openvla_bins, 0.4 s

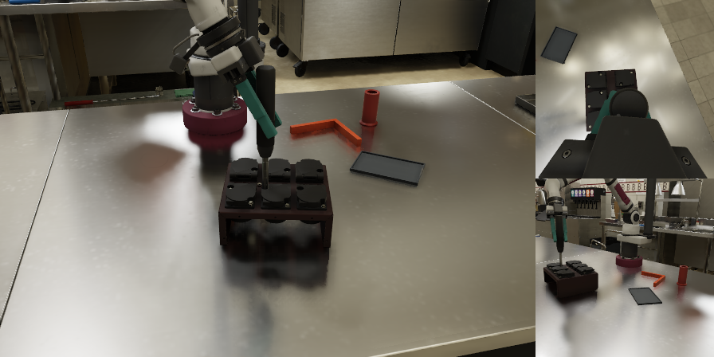R 6 -86 778, 48 81 34, -20 48 -85, 30. Camera 531, 1 -86 -51

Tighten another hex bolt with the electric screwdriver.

128 128 128 128 128 128 2
